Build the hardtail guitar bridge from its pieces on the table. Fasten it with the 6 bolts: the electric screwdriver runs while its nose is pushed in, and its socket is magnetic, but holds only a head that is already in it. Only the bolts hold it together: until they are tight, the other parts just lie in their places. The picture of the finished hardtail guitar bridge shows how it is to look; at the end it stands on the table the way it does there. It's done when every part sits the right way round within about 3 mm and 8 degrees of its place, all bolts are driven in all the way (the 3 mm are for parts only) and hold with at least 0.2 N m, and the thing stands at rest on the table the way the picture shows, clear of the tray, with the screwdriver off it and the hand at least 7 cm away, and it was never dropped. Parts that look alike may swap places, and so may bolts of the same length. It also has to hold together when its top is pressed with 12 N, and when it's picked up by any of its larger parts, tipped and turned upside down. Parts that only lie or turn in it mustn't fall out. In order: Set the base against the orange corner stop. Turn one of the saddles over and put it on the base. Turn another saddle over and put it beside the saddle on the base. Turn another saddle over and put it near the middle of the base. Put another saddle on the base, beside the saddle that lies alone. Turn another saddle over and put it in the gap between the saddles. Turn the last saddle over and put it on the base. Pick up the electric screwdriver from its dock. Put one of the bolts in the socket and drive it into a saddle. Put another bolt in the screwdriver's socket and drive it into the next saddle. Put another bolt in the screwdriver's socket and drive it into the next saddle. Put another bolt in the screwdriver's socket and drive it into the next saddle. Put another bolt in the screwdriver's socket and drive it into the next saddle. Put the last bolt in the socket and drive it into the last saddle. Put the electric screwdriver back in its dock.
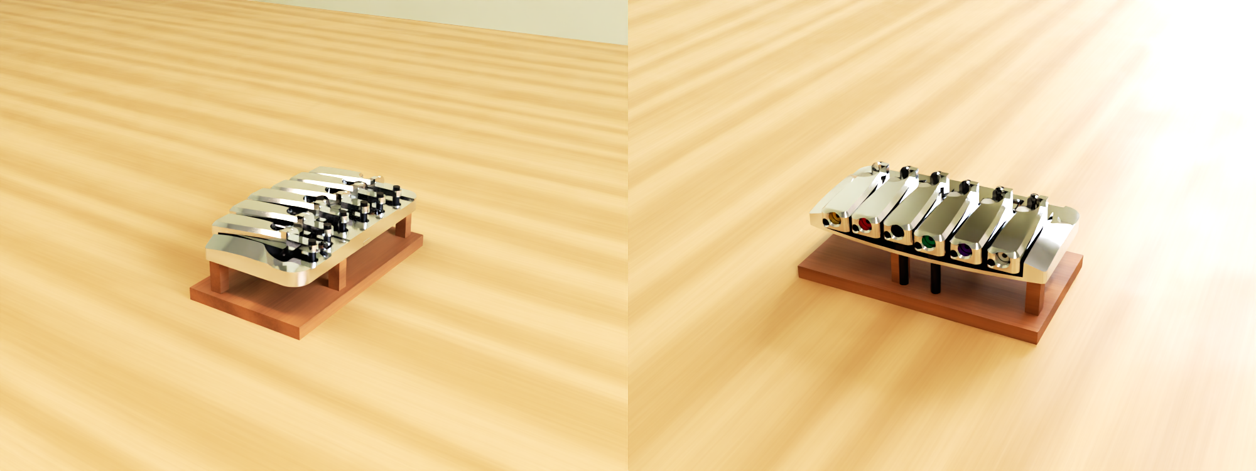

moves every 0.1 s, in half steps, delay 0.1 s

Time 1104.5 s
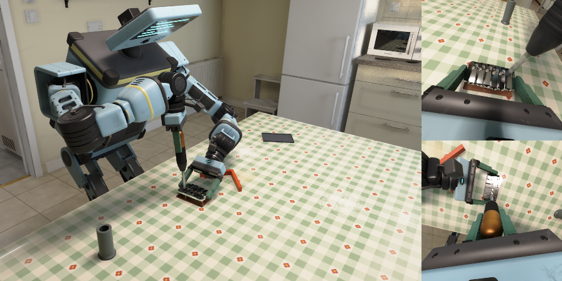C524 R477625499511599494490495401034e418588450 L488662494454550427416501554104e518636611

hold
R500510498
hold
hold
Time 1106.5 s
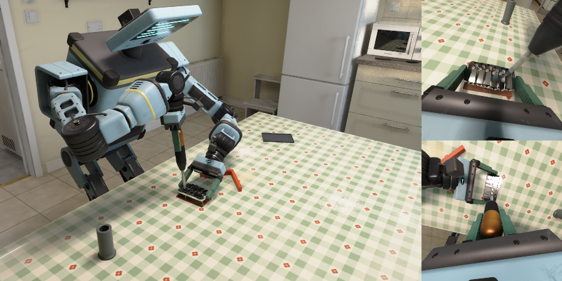C524 R476624500513599492490494401034e419593450 L488662494454550427416501554104e518636611

hold
hold
hold
hold
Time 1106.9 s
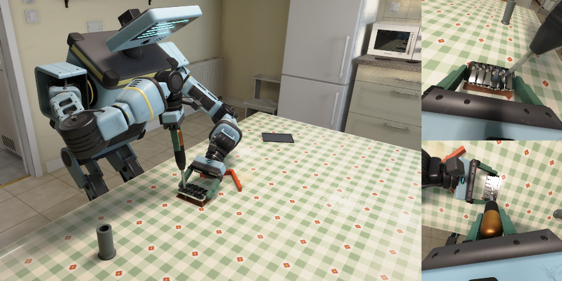C524 R476624500514599492490493401034e419592450 L488662494454550427416501554104e519637611

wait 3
R498502500
R500504500
R500506500
R500508500
hold
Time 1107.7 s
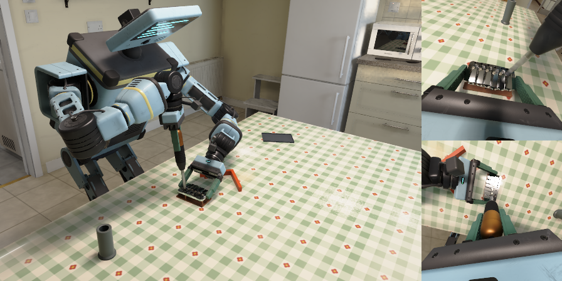C524 R476624500514599492490493401034e418592450 L488662494454550427416501554104e519637611

R500506500
R500508500
hold
hold
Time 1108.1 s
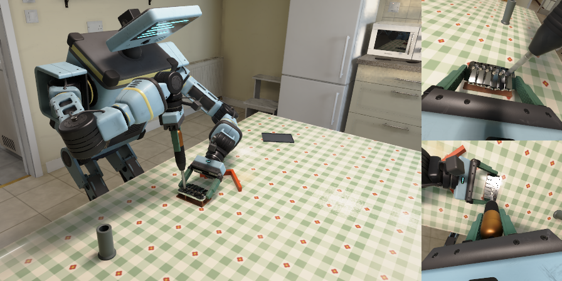C524 R476625500514599492491493401034e418592450 L488662494454550427416501554104e519637611

R500508500
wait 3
R500508500
hold
hold
R502508500
hold
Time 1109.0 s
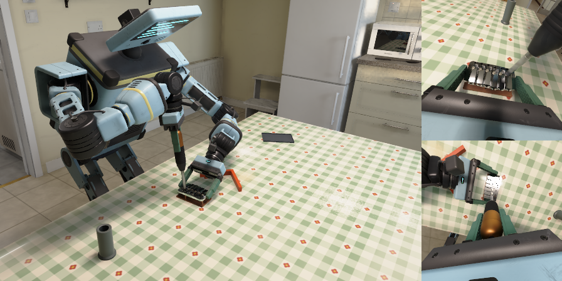C524 R476625500514599492491493401034e418593450 L488662494454550427416501554104e519637611

R500508500
hold
hold
Re505536507
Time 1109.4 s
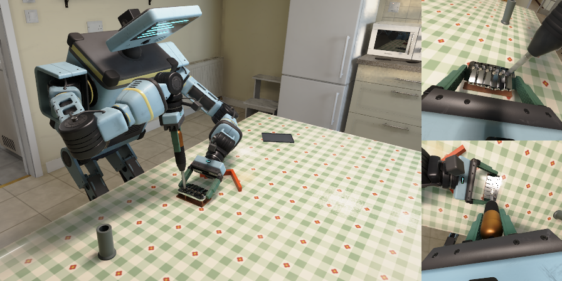C524 R476625500514599491491493401034e418593450 L488662494454550427416501554104e519637611

hold
hold
hold
hold
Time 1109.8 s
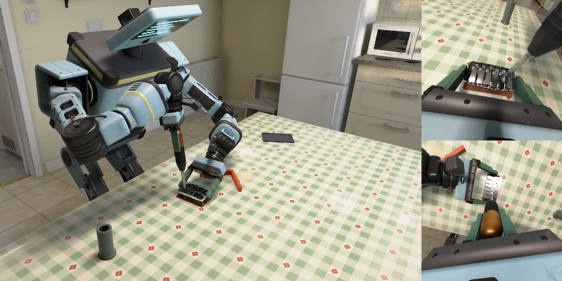C524 R476625500514599491491493401034e419596451 L488662494454550427416501554104e518636611

hold
hold
R500506500
R498498500e497490496
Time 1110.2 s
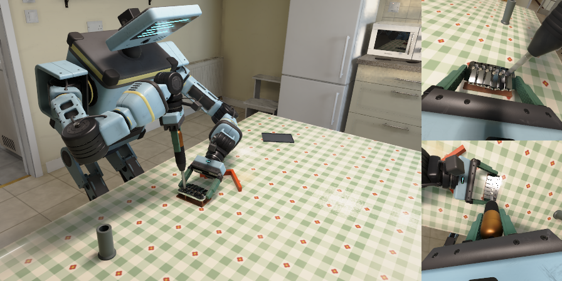C524 R476625500514599491491493401034e419596451 L488662494454550427416501554104e518636611

R500482500503502504500e497470496
R502462500505502507500e500446498
R510446497508500513500e504426499
R519444489510500517500e507424505
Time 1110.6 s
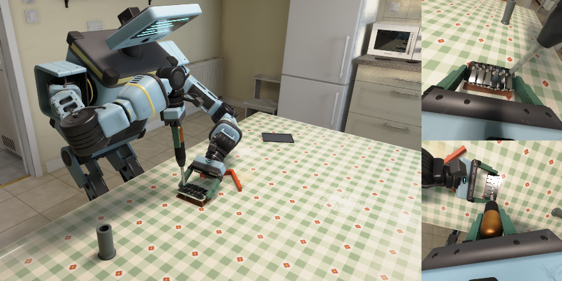C524 R477618500508600495490496401034e420586451 L488662494454550427416501554104e518636611

R524450484510500515500e507434509 L500500500500500500514
R520462487507500507500e503452508
R511482492503500504500 Le502504500
Re500486502
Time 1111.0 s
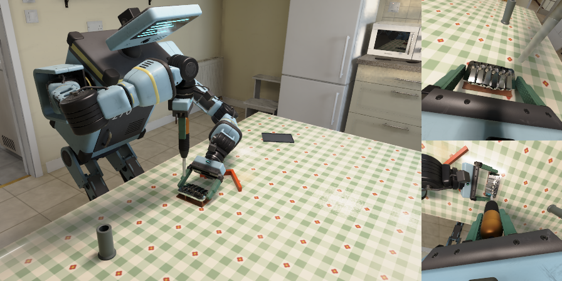C524 R481610497501600500490500400034e421576453 L488662493454550427416501554110e518636611

hold
R500494500
hold
hold
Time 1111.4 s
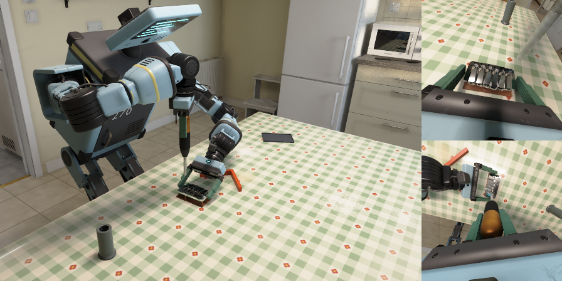C524 R481610497501600500490500400034e421575453 L488662494454550427416501554110e518636611

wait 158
R500488500 L501494504
R500476498e496476503 L503484508
R490460485e478452499 L508470515
R479446469e459436494 L512456525
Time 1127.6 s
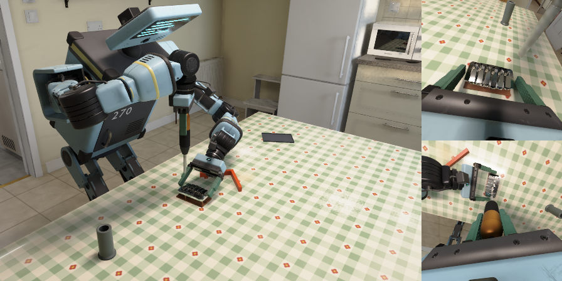C524 R479605495500600500491500400034e419570453 L489658496454550427416500554110e520635612

R467434454e442432492 L510454545
R460424445e436440491 L509446563
R453432438 L502464583
R455426436 L500462585
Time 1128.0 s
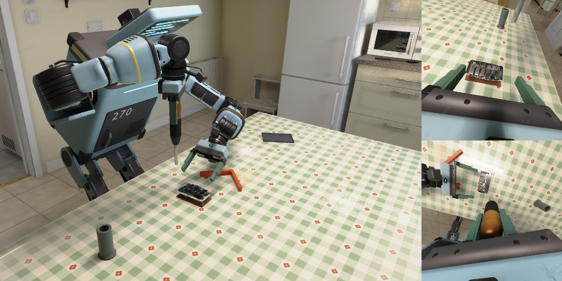C524 R472592485501600500491500400034e406559450 L491649508454550427416501554110e524630625

R457428435 L496468585
R457430435 L496470583
R454440430e453486495 L494474576
R449450424e445486496 L493480566
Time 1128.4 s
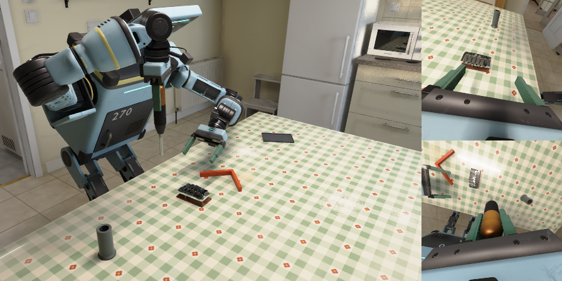C524 R461576468501600500491500400034e396556448 L490641528454550427416501554110e525625642

R444472419e437492495 L495486547
R444494415e432500491 L496492529
R444518417 L498496514
R445536423
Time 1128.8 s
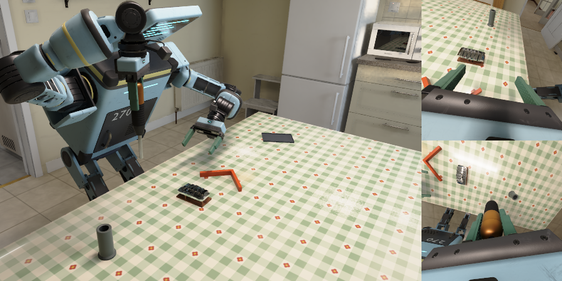C524 R449577450501600500491500400034e382557446 L489640533454550427416501554110e524623649

R447550427e442538488
R450552428
R450554428
R452554428
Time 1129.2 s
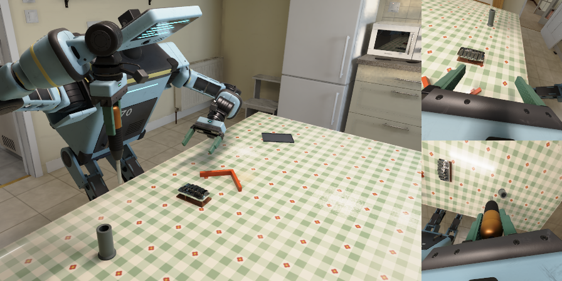C524 R439587436501600500491500400034e370566443 L489640533454550427416501554110e524623649

R459556439
R470554456
R484542476
R495528493
